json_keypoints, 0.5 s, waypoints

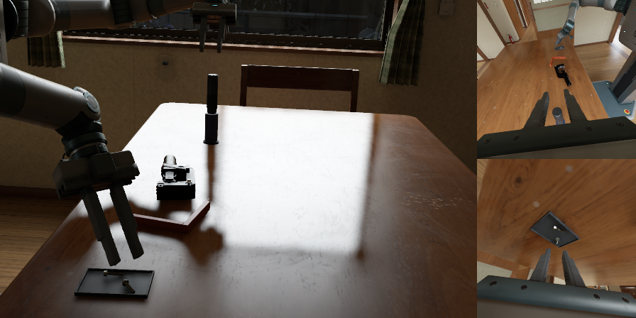R 549 -461 60, 44 -50 -74, 75 66 0, 30. L 602 368 287, 1 -80 -59, -100 0 0, 38. Base. Camera 748 -1251 490, -3 95 -31, 100 5 4
{"right": {"points": [496.1, -400.6, 149.4, 530.6, -477.3, 60.3, 567.8, -444.5, 60.3]}, "left": {"points": [601.7, 464.3, 358.0, 573.2, 367.7, 286.5, 631.5, 367.9, 286.7]}, "base": [0.0, 0.0, 0.000]}

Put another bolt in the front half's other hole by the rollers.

{"right": {"points": [495.6, -401.1, 127.9, 530.3, -477.9, 38.9, 567.6, -445.0, 38.9]}, "left": {"points": [602.0, 464.6, 357.4, 573.4, 368.0, 286.0, 631.7, 368.2, 286.2]}}
